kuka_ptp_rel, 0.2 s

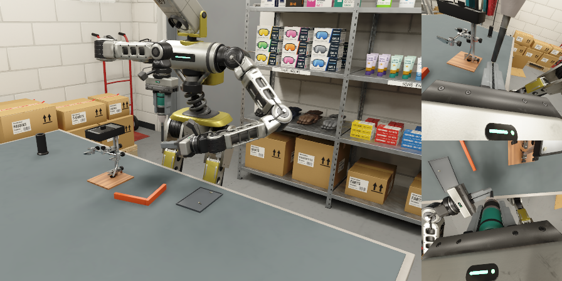R joints 96 0 -88 87 -85 93 -93, 381 82 266, 2 -1 -100, 0 -100 1, 34. L joints 15 48 -39 99 -50 52 -93, 382 92 135, 8 -98 -18, -100 -8 0, 2. Torso joints 433. Base. Camera 1419 835 595, -83 -44 -33, -48 88 2

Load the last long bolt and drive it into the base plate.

R: PTP_REL {A1 0.00, A2 0.31, A3 0.01, A4 0.37, A5 0.02, A6 0.01, A7 0.06}
R: GRIP(0.0)
L: PTP_REL {A1 -0.08, A2 0.06, A3 0.05, A4 0.04, A5 0.04, A6 0.01, A7 -0.05}
L: GRIP(0.3)
